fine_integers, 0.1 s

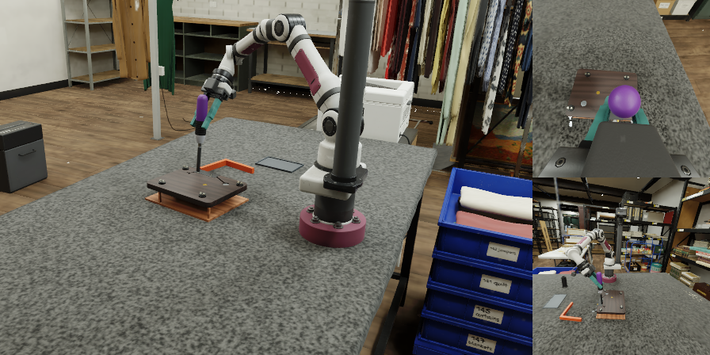R 449 -91 206, 13 63 -77, 98 -19 1, 32. Camera -286 1144 587, 36 -86 -36, -92 -40 4
44919,-9054,20633,-20068,-16611,-7343,3239

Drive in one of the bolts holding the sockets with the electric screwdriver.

45200,-7997,20585,-20535,-16965,-6654,1
